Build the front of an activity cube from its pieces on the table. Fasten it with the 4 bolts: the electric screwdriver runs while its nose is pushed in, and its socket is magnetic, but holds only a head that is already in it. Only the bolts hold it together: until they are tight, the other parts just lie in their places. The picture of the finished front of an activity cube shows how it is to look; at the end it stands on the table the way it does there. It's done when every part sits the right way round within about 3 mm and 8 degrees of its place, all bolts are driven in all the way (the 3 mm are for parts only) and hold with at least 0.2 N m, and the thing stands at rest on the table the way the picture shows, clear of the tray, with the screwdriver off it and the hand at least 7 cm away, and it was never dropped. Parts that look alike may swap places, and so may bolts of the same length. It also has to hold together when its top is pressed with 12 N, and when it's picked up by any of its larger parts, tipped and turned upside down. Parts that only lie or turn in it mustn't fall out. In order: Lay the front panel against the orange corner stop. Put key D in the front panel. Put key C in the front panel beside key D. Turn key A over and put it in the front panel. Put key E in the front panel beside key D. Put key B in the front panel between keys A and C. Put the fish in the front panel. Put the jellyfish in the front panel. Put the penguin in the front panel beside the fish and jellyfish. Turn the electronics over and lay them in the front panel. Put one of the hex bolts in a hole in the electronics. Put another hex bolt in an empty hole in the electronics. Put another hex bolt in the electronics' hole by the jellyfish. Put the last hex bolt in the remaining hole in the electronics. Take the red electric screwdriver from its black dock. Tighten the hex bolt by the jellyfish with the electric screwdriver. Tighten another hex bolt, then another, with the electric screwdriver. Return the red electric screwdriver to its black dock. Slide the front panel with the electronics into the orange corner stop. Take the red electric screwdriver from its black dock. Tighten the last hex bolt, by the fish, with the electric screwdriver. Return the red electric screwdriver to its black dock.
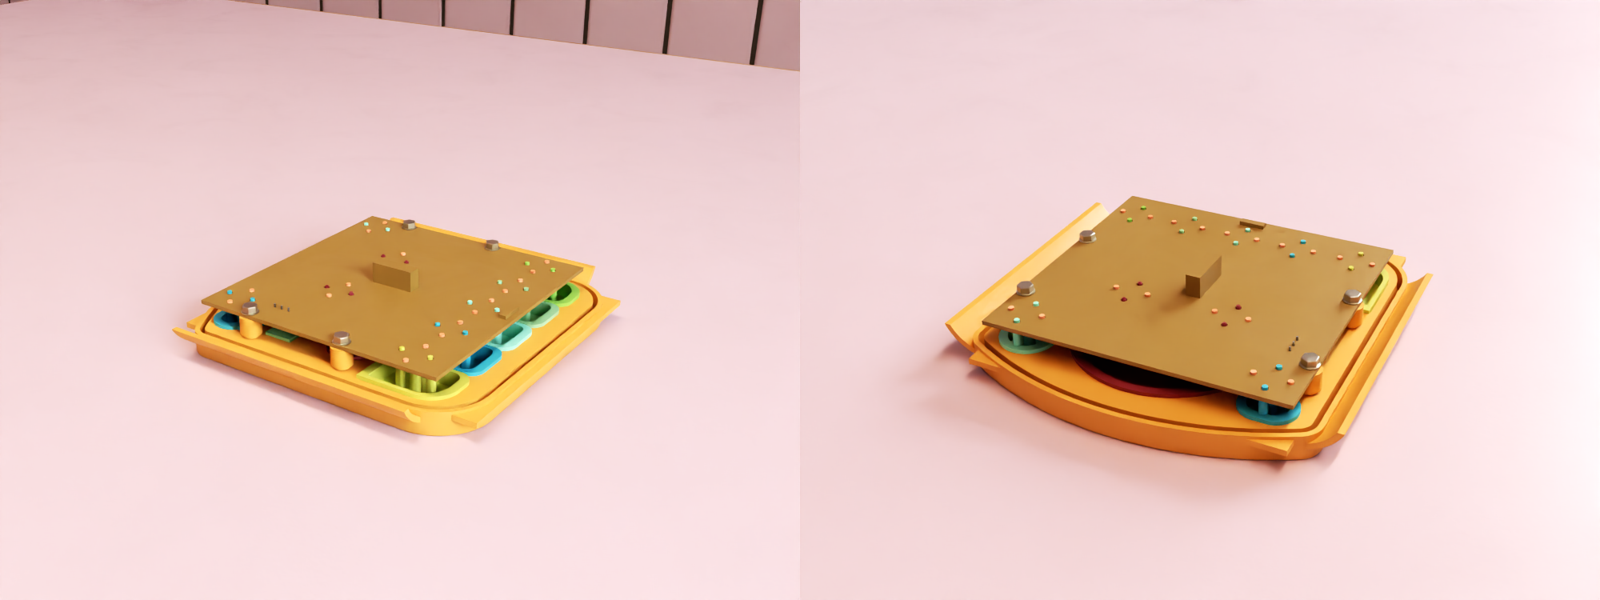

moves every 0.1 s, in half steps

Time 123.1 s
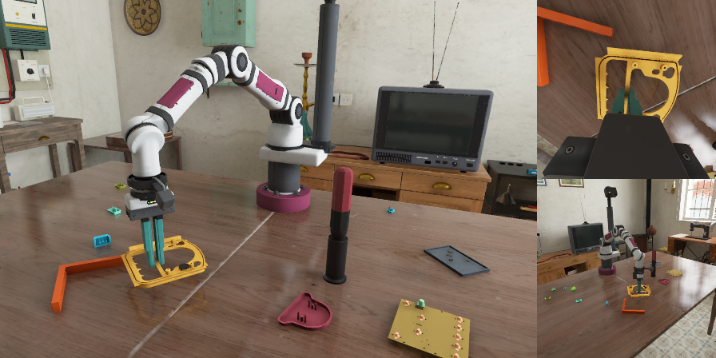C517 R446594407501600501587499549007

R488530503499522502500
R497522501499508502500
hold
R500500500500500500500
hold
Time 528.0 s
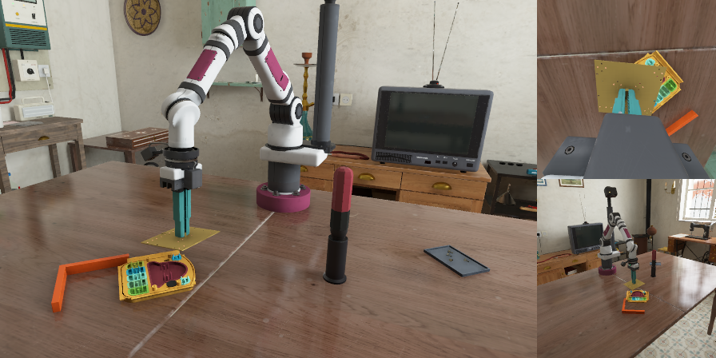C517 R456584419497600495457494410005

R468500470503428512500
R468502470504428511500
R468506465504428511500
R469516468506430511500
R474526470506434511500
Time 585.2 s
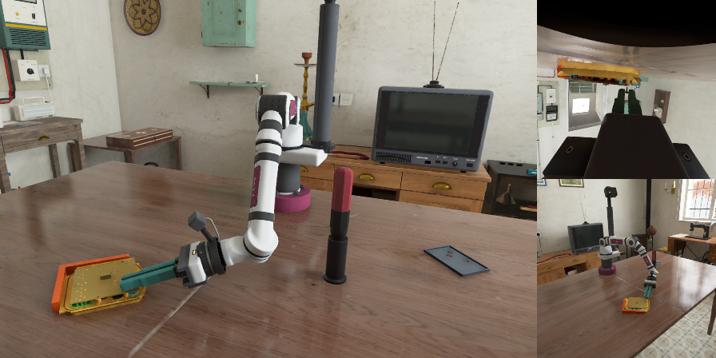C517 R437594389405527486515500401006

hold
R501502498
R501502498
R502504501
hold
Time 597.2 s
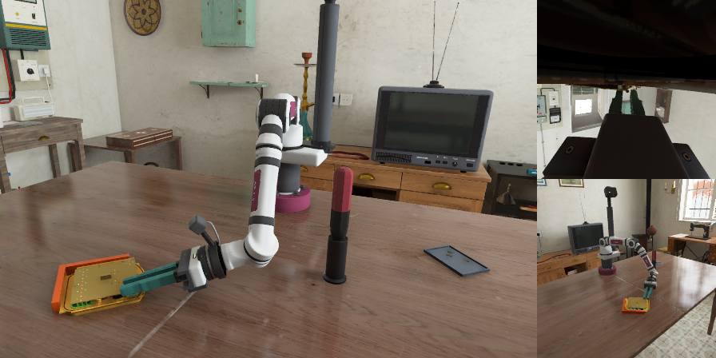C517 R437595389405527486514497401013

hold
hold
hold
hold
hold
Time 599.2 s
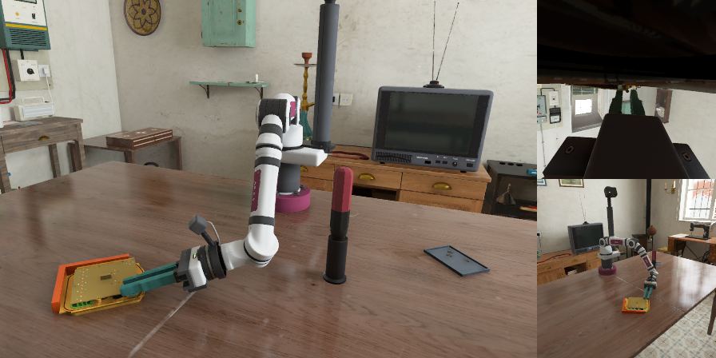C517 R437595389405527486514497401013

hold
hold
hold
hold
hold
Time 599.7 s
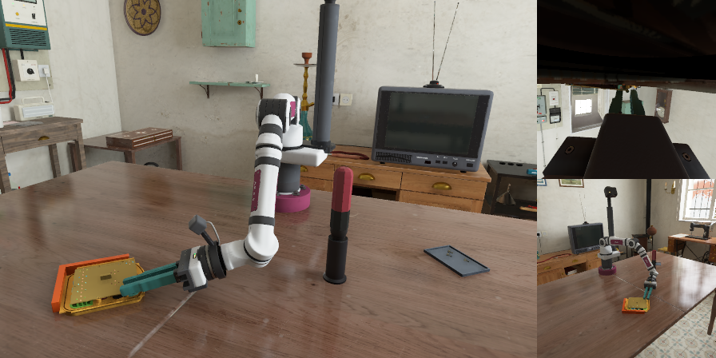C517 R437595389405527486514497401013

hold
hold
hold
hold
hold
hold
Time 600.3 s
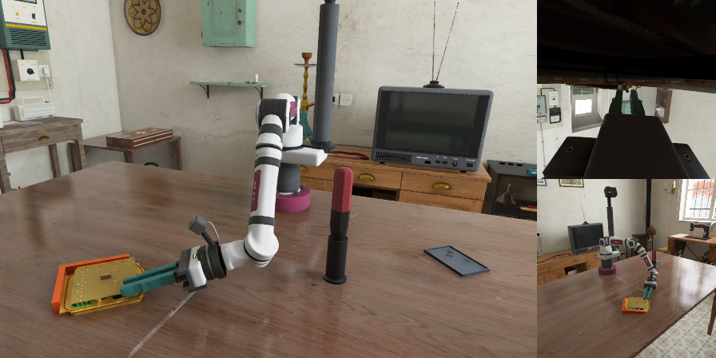C517 R437595389405527486514497401013

hold
hold
hold
hold
hold
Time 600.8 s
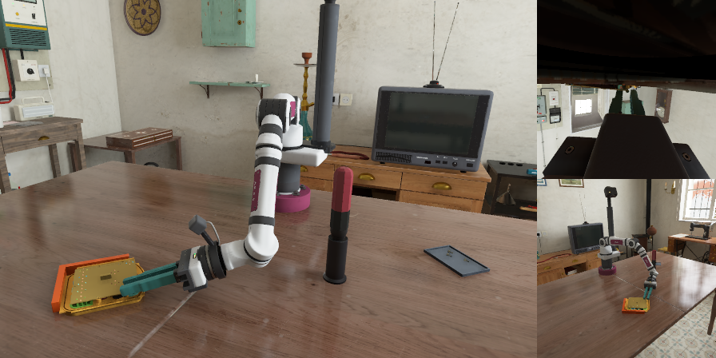C517 R437595389405527486514497401013

hold
hold
hold
hold
hold
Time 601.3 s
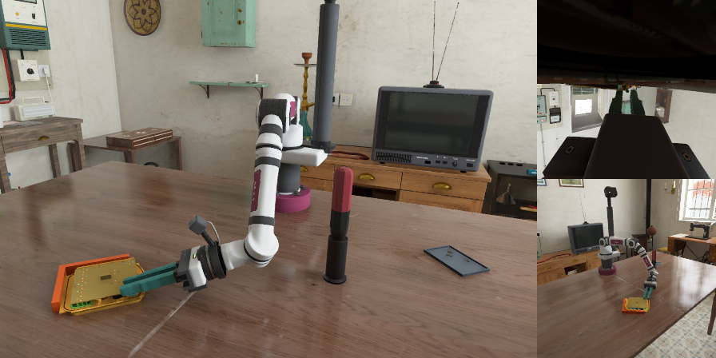C517 R437595389405527486514497401013

hold
hold
hold
hold
hold
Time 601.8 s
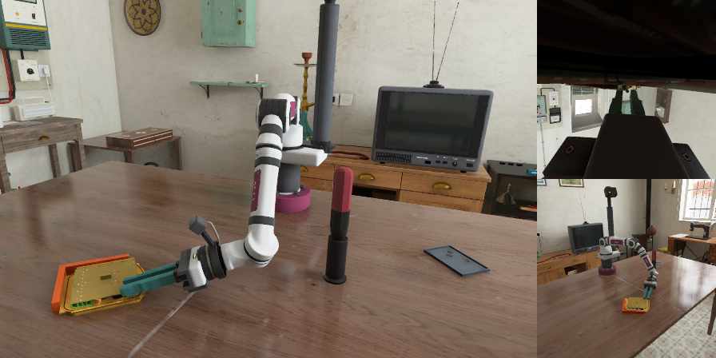C517 R437595389405527486514497401013

hold
hold
hold
hold
hold
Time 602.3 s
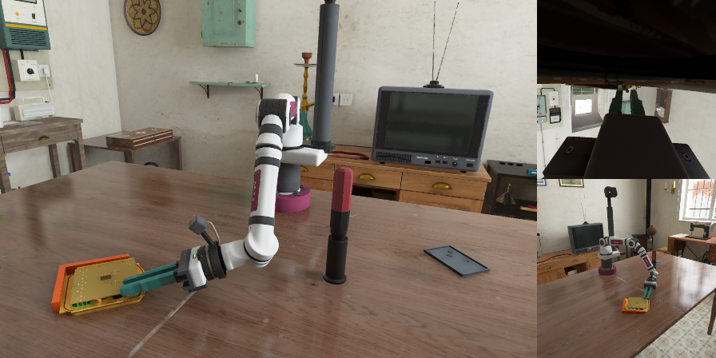C517 R437595389405527486514497401013

hold
hold
hold
hold
hold
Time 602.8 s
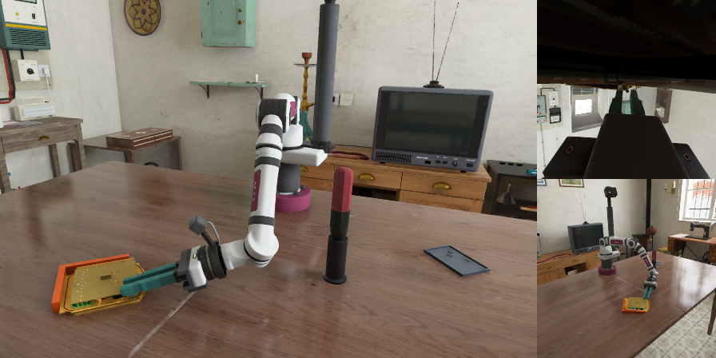C517 R437595389405527486514497401013

hold
hold
hold
hold
hold
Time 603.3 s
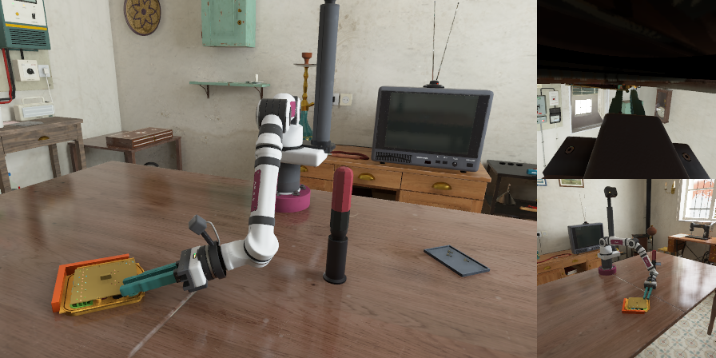C517 R437595389405527486514497401013

hold
hold
hold
hold
hold
hold
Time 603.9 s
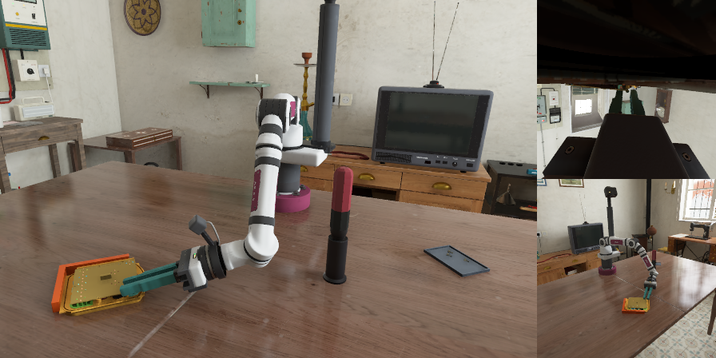C517 R437595389405527486514497401013

hold
hold
hold
hold
hold
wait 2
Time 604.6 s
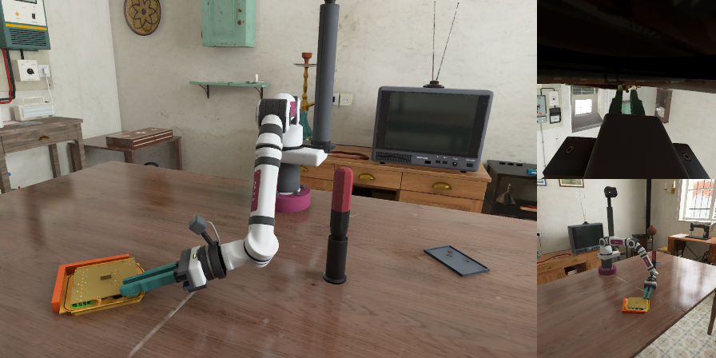C517 R437595389405527486514497401013

hold
hold
hold
hold
hold
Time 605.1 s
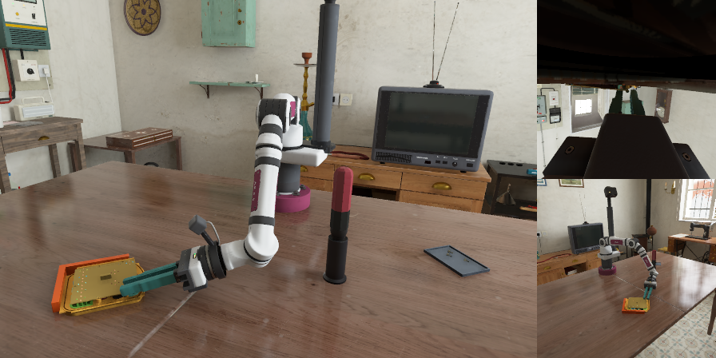C517 R437595389405527486514497401013

hold
hold
hold
hold
hold
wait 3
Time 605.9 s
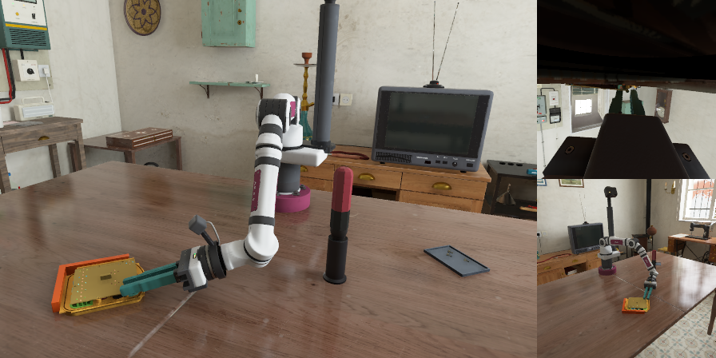C517 R437595389405527486514497401013

hold
hold
hold
hold
hold
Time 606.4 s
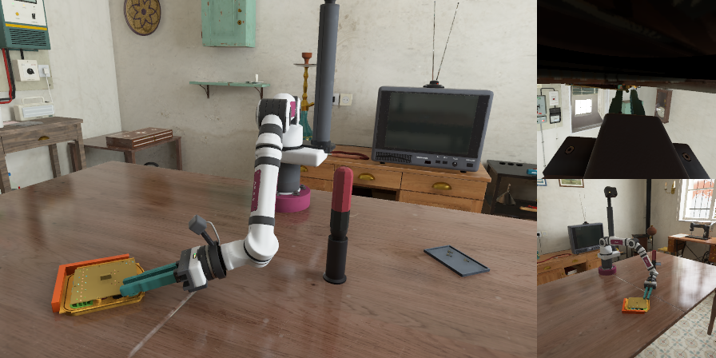C517 R437595389405527486514497401013

hold
hold
hold
hold
hold
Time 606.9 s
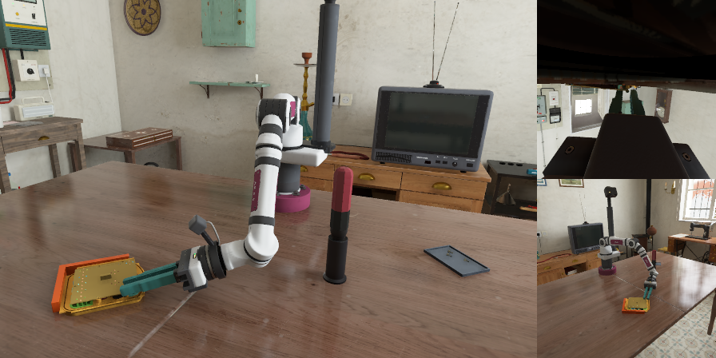C517 R437595389405527486514497401013

hold
hold
R504494502
R512480503499498497500
R523468513502496492497
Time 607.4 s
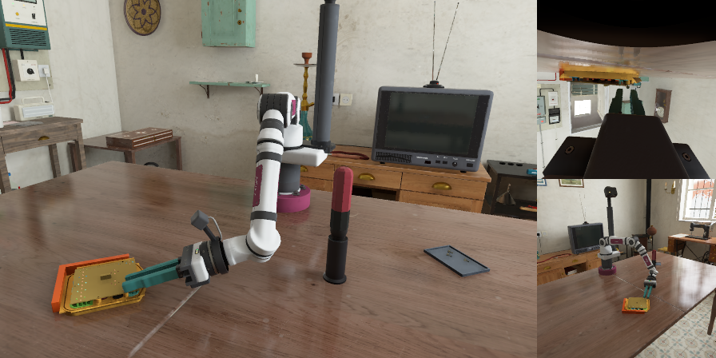C517 R439593390405528485515497401013

R539466536508494484500
R555470558512494475500
R567476575512494470500
R578486580510496469500
R584494581508498468500
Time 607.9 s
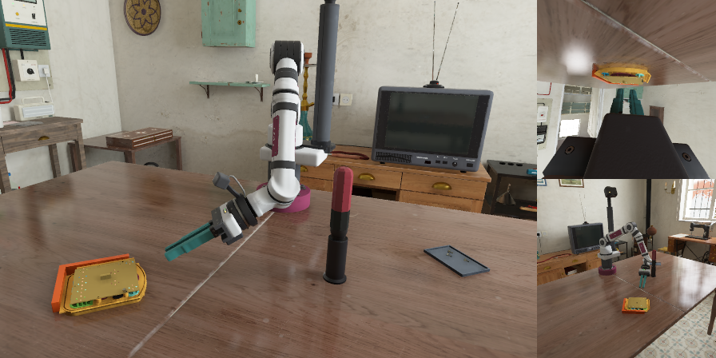C517 R456587406415550481522500402010

R590496577504498467500
R597498571500500467500
R600500564498504466500
R606500558496508465500
R611500551493508464500
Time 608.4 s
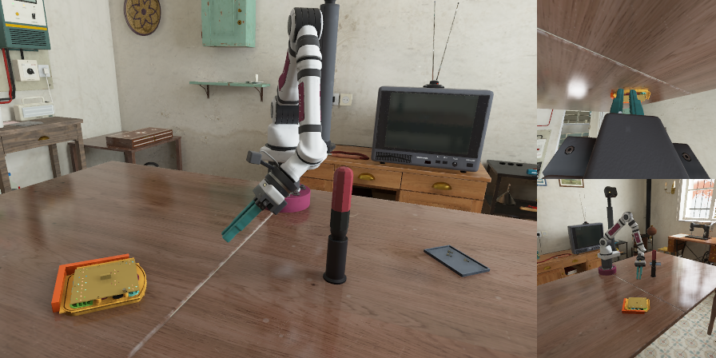C517 R482586422433571479520490402010

R613502546492510465500
R614504540491510467500
R615502531490512469500
R617498523490514469500
R619498513491514472500
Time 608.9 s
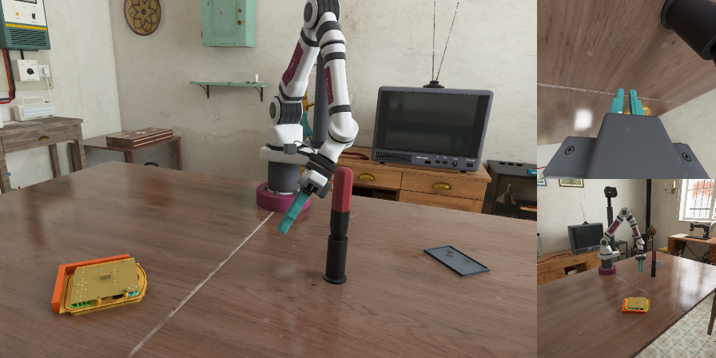C517 R512585430451584476506476403010

R621498505493516472500
R620498503494518475500
R619500500494518475500
R622500495496520476500
R621500492498522477500
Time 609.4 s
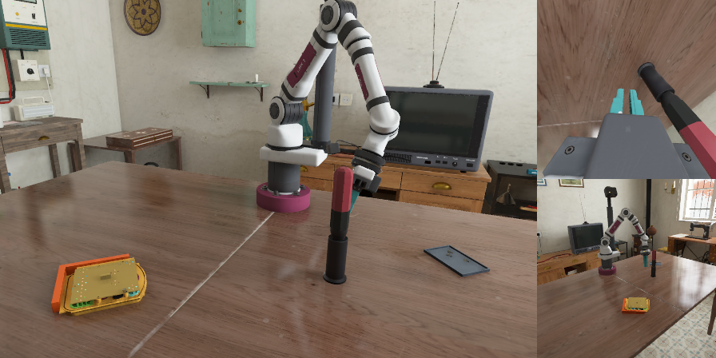C517 R543585429464590477485470406010

R617500495499524478500
R614502496502524477500
R618502493503524475500
R621500492505524476500
R622498495507524475500
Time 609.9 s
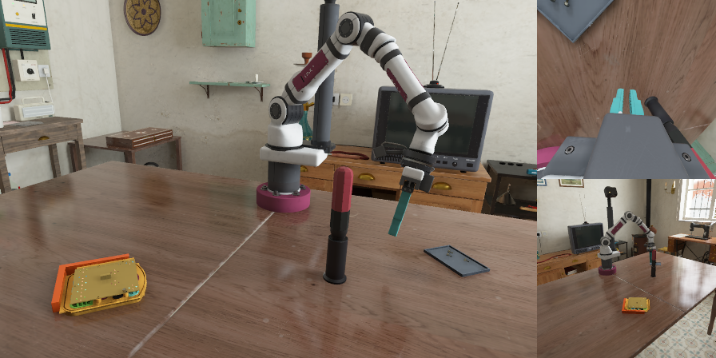C517 R570585428475596484462476411010

R620500494510522474500
R617504495510520474500
R617510495512518475500
R619514496513516473500
R614520496515516472500
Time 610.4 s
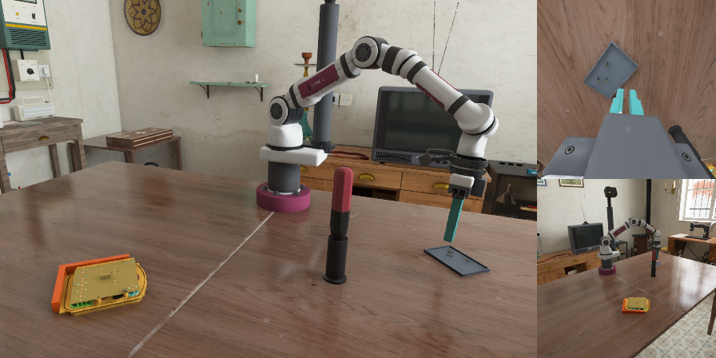C517 R600587426493600497443493418010

R600526498519516473500
R576530502519514478500
R543530502513510486500
R517524501508506493500
hold
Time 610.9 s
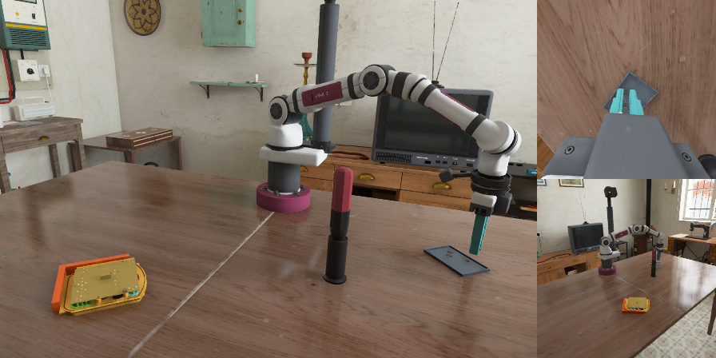C517 R616594426508599510434512425010

hold
hold
hold
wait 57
R499504502498500499500
R496512505495498502500
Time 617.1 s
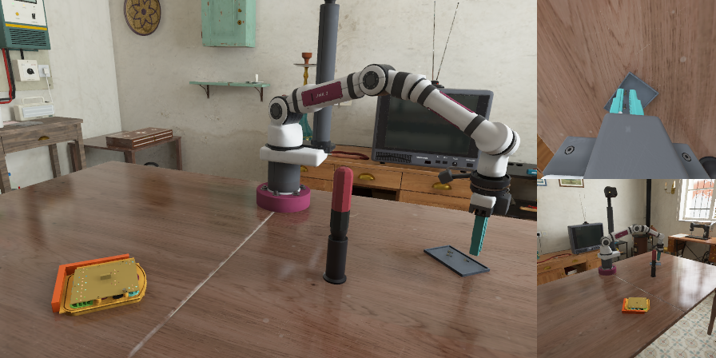C517 R616594426508599510435513425010

R488518512490498507500
R482522520486498511500
R481522522488500512500
R489520515492500507500
R495518506
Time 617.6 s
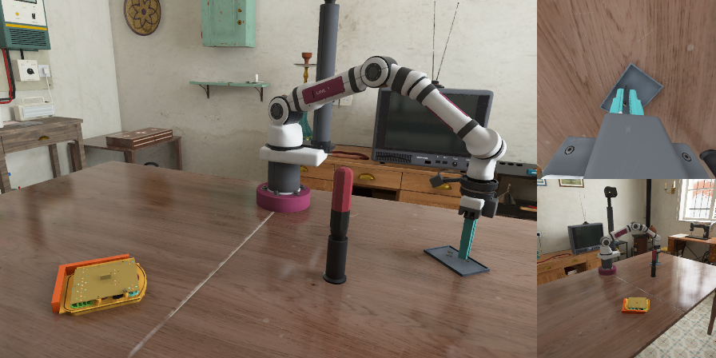C517 R612599430501600500435501424010

R499516502499500502500
R500510500
hold
R500500500
R500500500500500500490
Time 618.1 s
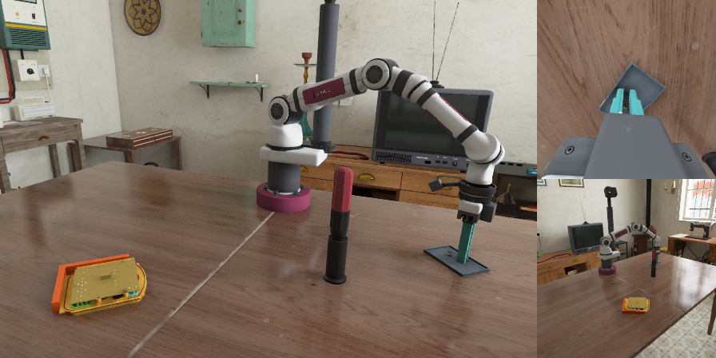C517 R612602431500600500435500424010

hold
hold
hold
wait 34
R500488500500498500500
R496474498
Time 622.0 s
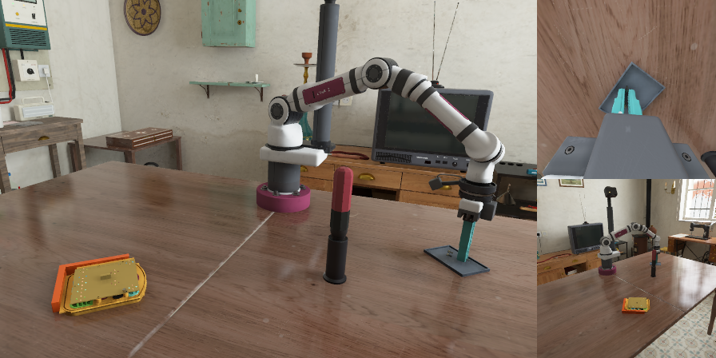C517 R612600431500600500436500423006

R480466482499494502500
R455464459499490506500
R434472443500488509500
R423480433498488508500
R417488431498488508500
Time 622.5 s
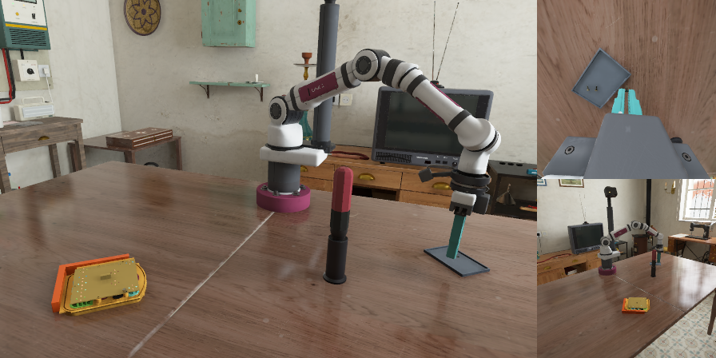C517 R598593418496600499443497418006

R415492432498488508500
R412494433499486511500
R409494434499486513500
R407496435499486513500
R405498438499486513500
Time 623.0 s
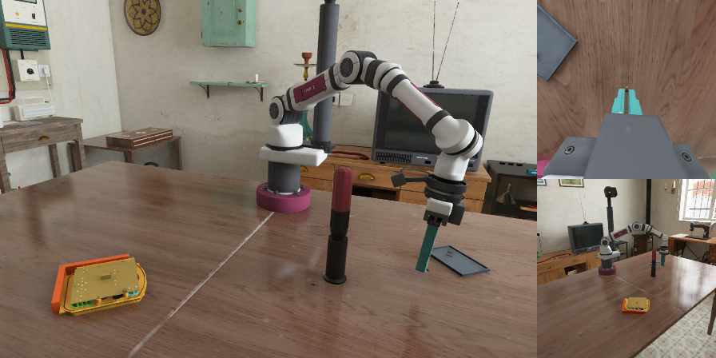C517 R576591403489599499453494412006

R402496439498486514500
R402494441499486517500
R399490442498486519500
R398490444498484519500
R393492446500484520500
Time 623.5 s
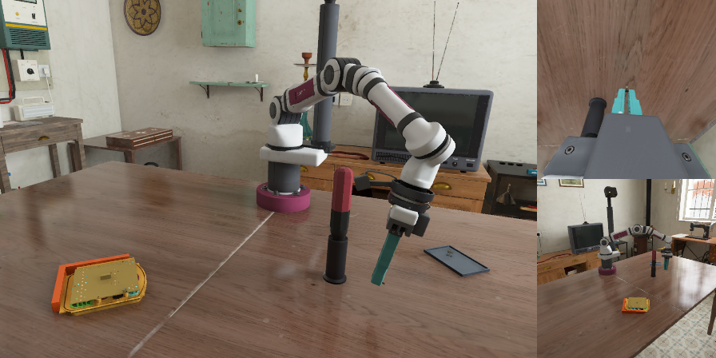C517 R547589387475597497468488406006

R391494450501486522500
R390494456500486524500
R391494458499486526500
R392494461501486527500
R392494461503486528500
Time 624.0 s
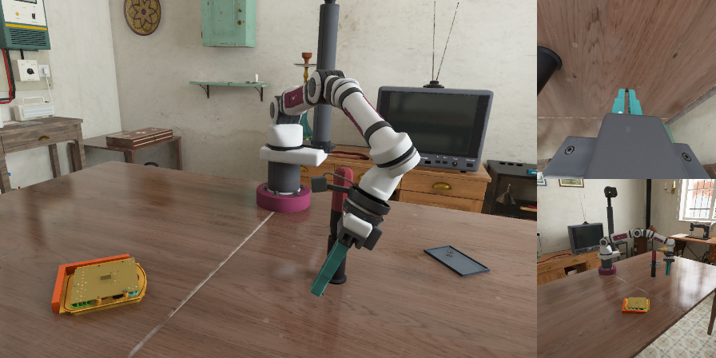C517 R519587377456590495482485403006

R392494467503486528500
R389496473502486529500
R387494478501486531500
R386490485501488531500
R388486490503488532500
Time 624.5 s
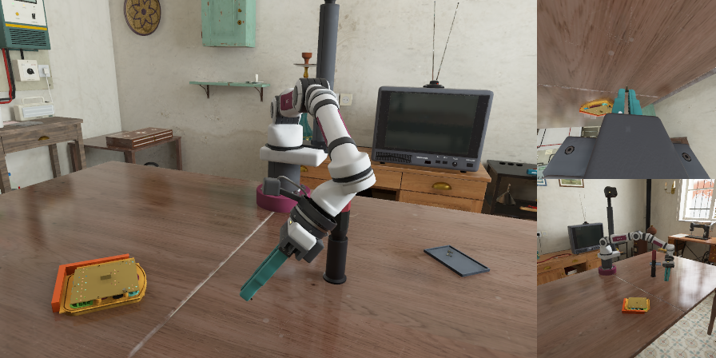C517 R489585372436576491497486401006

R388486490503490532500
R388490494504492530500
R385492502504492530500
R387494507504492530500
R389496512504492530500
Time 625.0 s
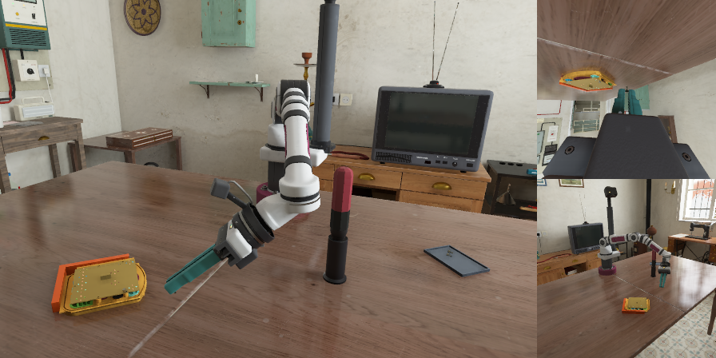C517 R460583373419558488508491401006

R391498520504494530500
R394500528504494530500
R396506533504496529500
R399510537504496529500
R415526536503496526500
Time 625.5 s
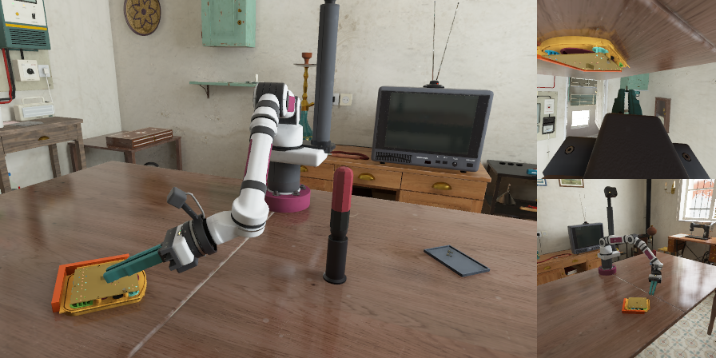C517 R433584381408536487514498401006

R438542529502496523500
R466546517501498518500
R485538508500500509500
R497522503
hold
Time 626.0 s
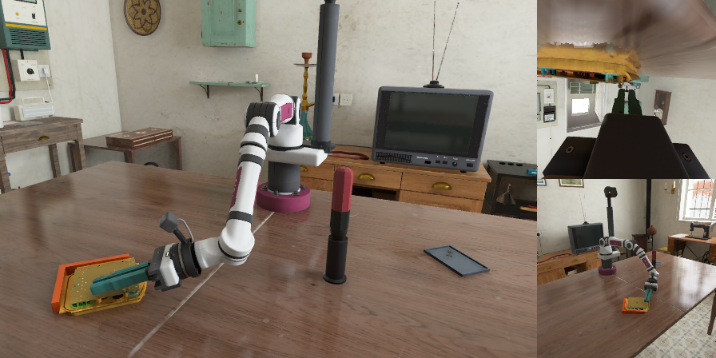C517 R426592385405527486515501401006

R500504500
hold
hold
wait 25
R502502501498500499500
R502504501
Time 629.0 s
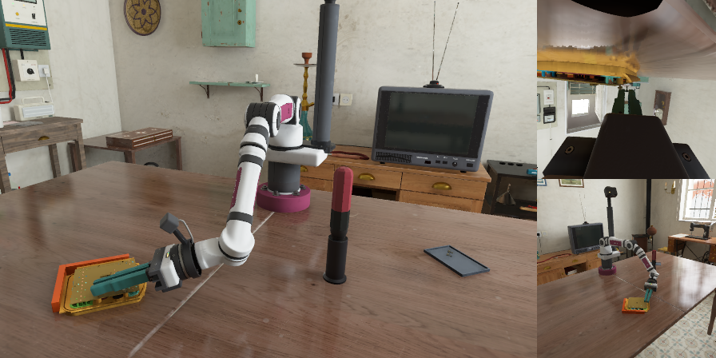C517 R426593385405528486515500401006

R502504501497500501500
hold
R500502500
R500504500
R500504500
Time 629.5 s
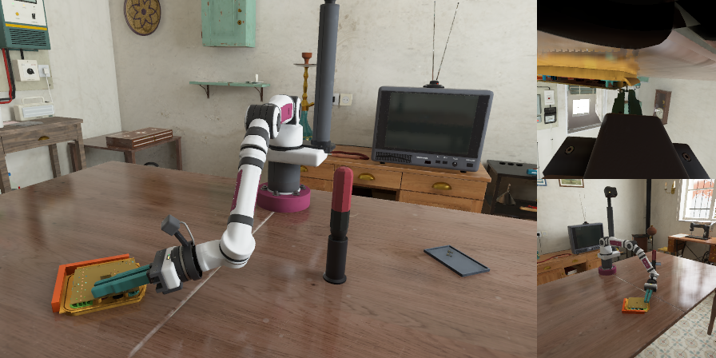C517 R427594385405527486515499401006

hold
R501500498
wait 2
R502500501
R501500503
R499500502
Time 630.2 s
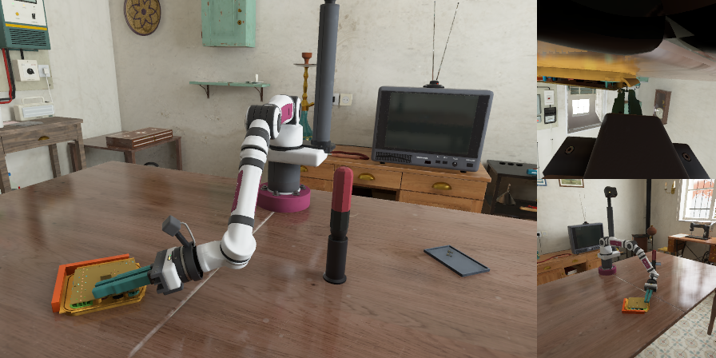C517 R427594385405527485515499401006

hold
R498500499
R499500497
R501502498
R500502500
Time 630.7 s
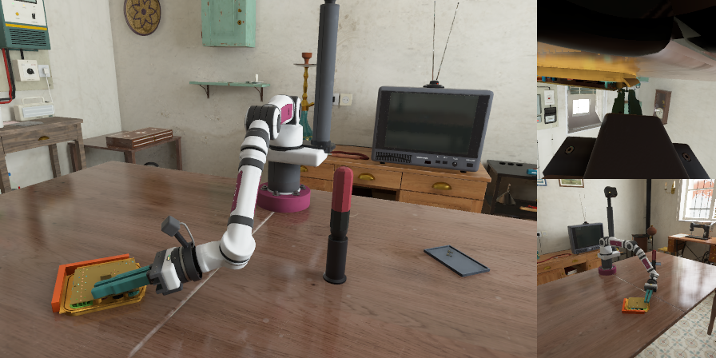C517 R427594385405527486515499401006

R499504502
R497506501
hold
hold
hold
